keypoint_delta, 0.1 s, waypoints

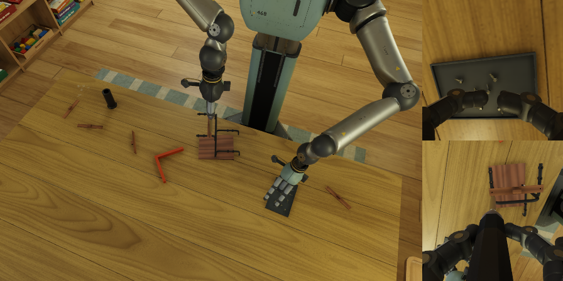R 0 798 633, -3 100 0, 2 0 100, 21, tips 0 -21 144, 23 77 145, 0 18 145, -23 78 145. L 286 1093 477, -19 98 -8, 59 18 79, 8, tips 0 14 129, 23 -103 129, 0 -12 131, -23 -99 132. Base. Camera 1143, 0 85 53, 100 0 0

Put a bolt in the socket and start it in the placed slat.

R500499500500500514499500486t500520492i500501500m500470486r500500500 L492512485529502498537504482i500500500m500501500r500496496 B500500500
